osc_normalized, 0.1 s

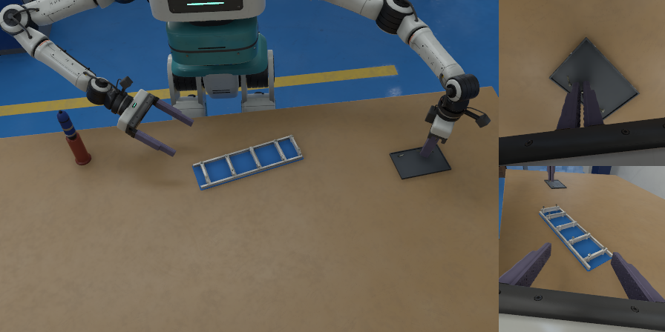R 391 -93 853, 33 84 -42, 93 -36 0, 109. L 422 611 785, -6 -11 -99, 90 -45 0, 6. Base. Camera 1350 150 1920, -62 -3 -78, 1 100 -5

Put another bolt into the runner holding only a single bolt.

[0.000, 0.000, 0.000, 0.000, 0.000, 0.000, -0.71, 0.004, -0.029, 0.031, -0.026, -0.005, -0.050, 1.00, 0.000, 0.000, 0.000]
